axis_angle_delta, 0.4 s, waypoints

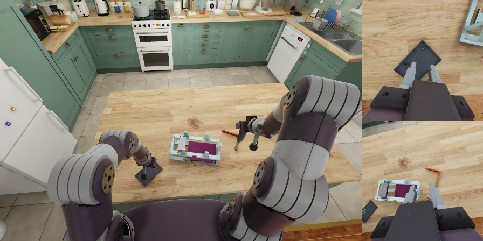R 471 -350 350, 64 -1 -77, -1 -100 0, 35. L 424 143 74, 16 -4 -99, -22 -98 0, 35. Base. Camera 20 -7 955, 64 -6 -76, -9 -100 0

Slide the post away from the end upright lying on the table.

right position: 0.0 -0.1 0.1; rotation: -0.15 0.91 0.39 0.1; gripper: 2.6
left position: 0.0 -0.1 0.0; rotation: 0.31 -0.21 0.93 0.1
base: 0.0 -10.1 0.0
